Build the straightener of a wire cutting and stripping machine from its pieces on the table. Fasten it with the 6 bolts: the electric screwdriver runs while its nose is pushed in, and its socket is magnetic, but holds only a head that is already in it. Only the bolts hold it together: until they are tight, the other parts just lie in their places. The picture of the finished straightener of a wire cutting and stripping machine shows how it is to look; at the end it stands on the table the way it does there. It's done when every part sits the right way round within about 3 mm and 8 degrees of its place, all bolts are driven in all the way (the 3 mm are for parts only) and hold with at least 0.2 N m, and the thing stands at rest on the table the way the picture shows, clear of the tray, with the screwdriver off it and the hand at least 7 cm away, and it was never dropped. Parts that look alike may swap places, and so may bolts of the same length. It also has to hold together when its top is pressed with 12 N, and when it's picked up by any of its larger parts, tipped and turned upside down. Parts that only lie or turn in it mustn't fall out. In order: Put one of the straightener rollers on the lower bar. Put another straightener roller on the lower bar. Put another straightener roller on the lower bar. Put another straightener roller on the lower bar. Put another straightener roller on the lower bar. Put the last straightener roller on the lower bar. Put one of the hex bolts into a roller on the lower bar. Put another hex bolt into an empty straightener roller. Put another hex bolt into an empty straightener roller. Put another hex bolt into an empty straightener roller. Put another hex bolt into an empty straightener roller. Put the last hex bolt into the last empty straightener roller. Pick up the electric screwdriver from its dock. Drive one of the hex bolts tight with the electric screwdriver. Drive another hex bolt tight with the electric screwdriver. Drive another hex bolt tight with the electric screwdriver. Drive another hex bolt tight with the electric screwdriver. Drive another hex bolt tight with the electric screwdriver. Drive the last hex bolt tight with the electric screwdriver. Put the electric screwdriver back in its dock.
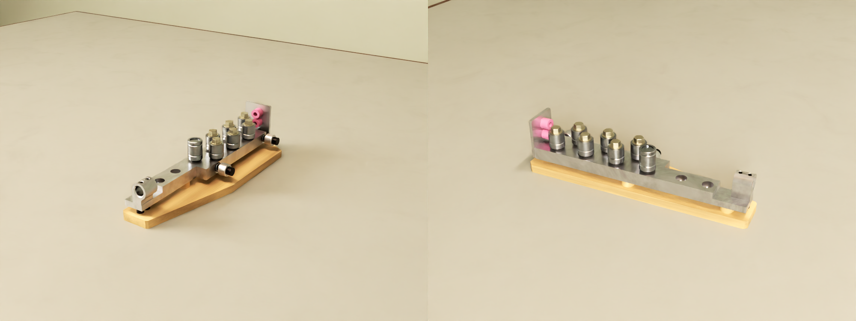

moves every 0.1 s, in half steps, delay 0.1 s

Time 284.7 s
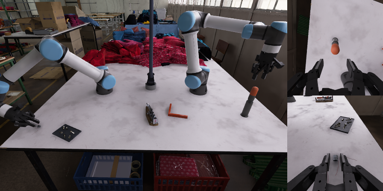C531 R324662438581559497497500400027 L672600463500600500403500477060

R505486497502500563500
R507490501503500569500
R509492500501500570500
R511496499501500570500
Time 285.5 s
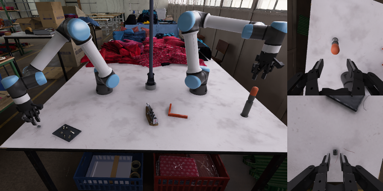C531 R327659437505600500497500400027 L672600463500600500403500477060

R509498500502500555500
R506496499502500542500
R504498500502500529500
R504498500501500520500
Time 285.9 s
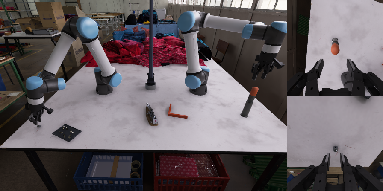C531 R329658437467594501497500400027 L672600463500600500403500477060

hold
R499498498500500504500
R500500500
hold
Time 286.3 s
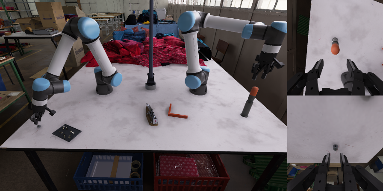C531 R329658437458591501497500400027 L672600463500600500403500477060

hold
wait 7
R500504500
R500508500
R500518500
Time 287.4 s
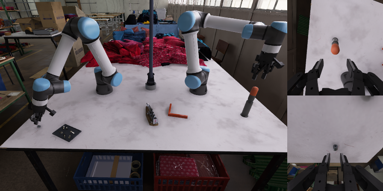C531 R329658437458591501497500400027 L672600463500600500403500477060

R499526498
R502530499
R500526500500498500500
R500522500
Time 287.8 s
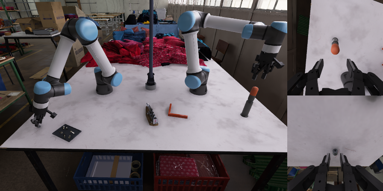C531 R329664437458591501497500400027 L672600463500600500403500477060

R500512500500500500486
R500506500
hold
R500502500
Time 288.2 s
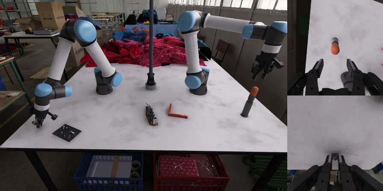C531 R329666437458591501497500400014 L672600463500600500403500477060

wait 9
R500498500
R500492500
R502482499
R506476499
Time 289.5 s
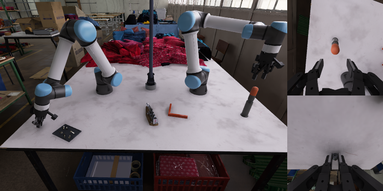C531 R329666437458591501497500400014 L672600463500600500403500477060

R523474501500500496500
R548478506503500489500
R570480508505498484500
R592484510507498478500
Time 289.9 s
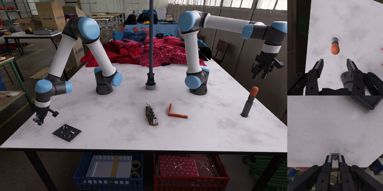C531 R335661437461592502497501400014 L672600463500600500403500477060

R605486510508496473500
R605488510507496471500
R606490511506498469500
R607498513508498468500
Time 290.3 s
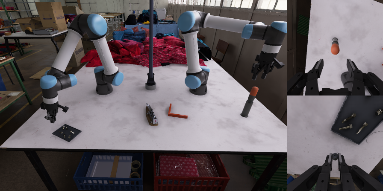C531 R356657439478597505501506400014 L672600463500600500403500477060

R611500513508496468500
R610500511506496469500
R608496508506498469500
R609496505505498468500
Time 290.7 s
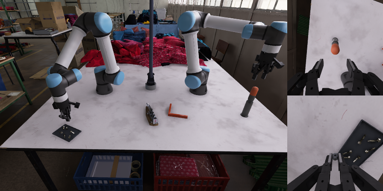C531 R382657442501599510505510401014 L672600463500600500403500477060

R610496507505496468500
R610496511505496468500
R608498515504498469500
R605500514504498469500
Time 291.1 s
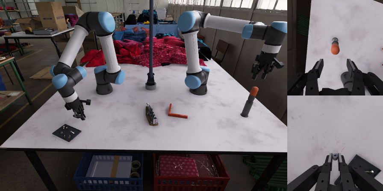C531 R406656444522596514510512401014 L672600463500600500403500477060

R607502513504496469500
R608504510504496469500
R605502510504498469500
R607500509504498469500
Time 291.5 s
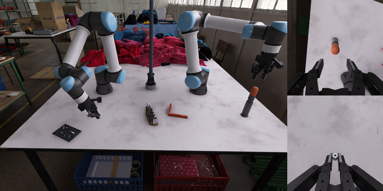C531 R426656446539590517515512402014 L672600463500600500403500477060

R606496507501498468500
R607494509501500468500
R606496511501500468500
R607500513501498468500
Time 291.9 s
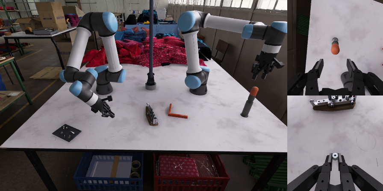C531 R449656448557580519519510402014 L672600463500600500403500477060

R607500513501498468500
R606500511501500468500
R607496509501500468500
R609494505501500468500
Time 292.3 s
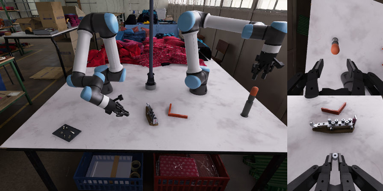C531 R472655451573565521522506403014 L672600463500600500403500477060

R604494503500502470500
R596496505499502473500
R584496509498502476500
R569496511500502482500
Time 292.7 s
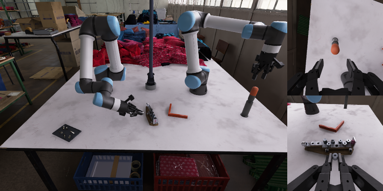C531 R494654452585549522524502403014 L672600463500600500403500477060

R550498509
R532500505500500496500
R517500502
hold
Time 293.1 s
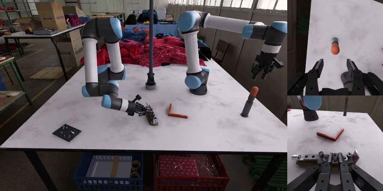C531 R506654454588542522524500403014 L672600463500600500403500477060

hold
hold
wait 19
R501500502
R501504502
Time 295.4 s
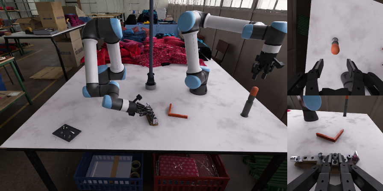C531 R507654454588542522524500403014 L672600463500600500403500477060

R501508502
R501510502
R501512502
R500512500
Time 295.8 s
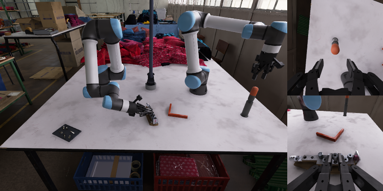C531 R507655454588542522524500403014 L672600463500600500403500477060

R500512500
R499510498
R500510500
R500510500
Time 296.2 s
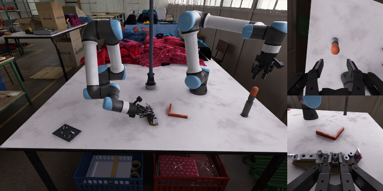C531 R507658454588542522524500403014 L672600463500600500403500477060

R500512500
R500510500
R500506500
hold
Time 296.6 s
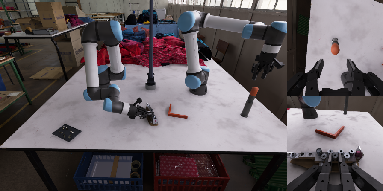C531 R507660454588542522524500403014 L672600463500600500403500477060

R500502500
hold
hold
hold
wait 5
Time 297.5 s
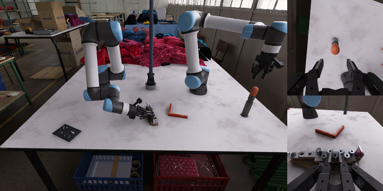C531 R507660454588541522524500403014 L672600463500600500403500477060

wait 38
R500502500500500500504
hold
hold
hold
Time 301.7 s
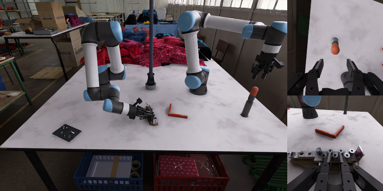C531 R507660454588541522524500403018 L672600463500600500403500477060

R498498501
R497494499
R495490498
R492486498
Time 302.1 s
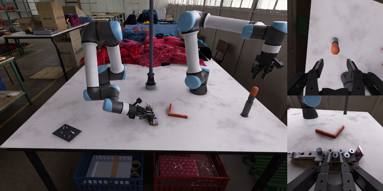C531 R507660454588541522524500403018 L672600463500600500403500477060

R489482497
R484478495
R471476493494498501497
R455474488482492505500
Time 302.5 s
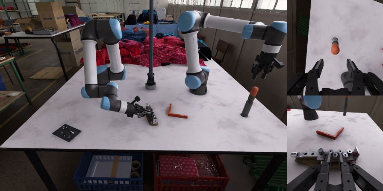C531 R503655453588542521524499403018 L672600463500600500403500477060

R439474483468484508500
R423480475455476513500
R415488473448468517500
R410492471448464517500
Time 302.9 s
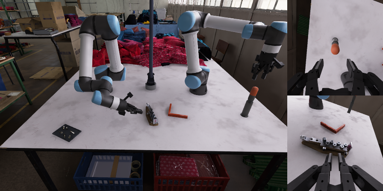C531 R487650449581555519540472413015 L672600463500600500403500477060

R407494470448462517500
R405496471449460518500
R405498471450458517500
R408500472453456518500
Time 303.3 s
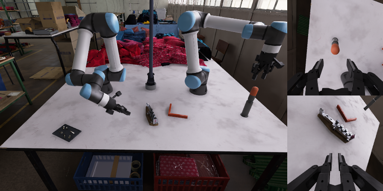C531 R466649442569571516566450444015 L672600463500600500403500477060

R410498471457454521500
R407496470458452523500
R404498470459450522500
R405498471461448521500
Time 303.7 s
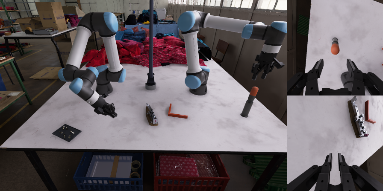C531 R446649436552584513585449487016 L672600463500600500403500477060

R404500474467446522500
R401498471468444524500
R403498470472444524500
R405498471473444526500
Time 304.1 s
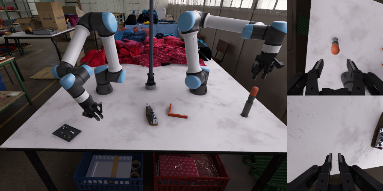C531 R428648431536593509588463529015 L672600463500600500403500477060

R408500472475444525500
R402502473479440525500
R403504470483440527500
R411498468485444526500
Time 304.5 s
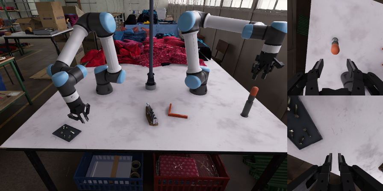C531 R407648426517598505572484568015 L672600463500600500403500477060

R419496471490452524500
R431496478494464519500
R449498482496478514500
R467498486497490506500
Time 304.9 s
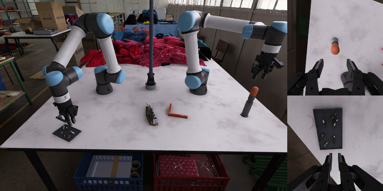C531 R391647420502600501548498588015 L672600463500600500403500477060

R485500492499496503500
R494498497
hold
hold
